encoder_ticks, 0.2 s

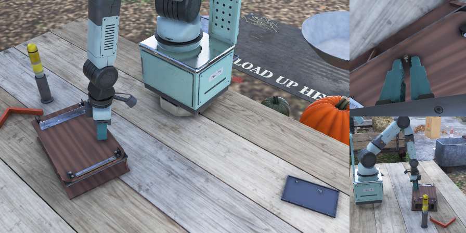R joints -14 42 -10 129 17 4 26, 379 -13 91, 9 -8 -99, 59 81 -1, 14. Camera 835 707 871, -56 -51 -66, -67 75 -1
1885,2531,1935,3516,2238,2095,2349,14

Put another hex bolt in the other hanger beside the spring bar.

1724,2551,1842,3589,2302,1929,2407,14
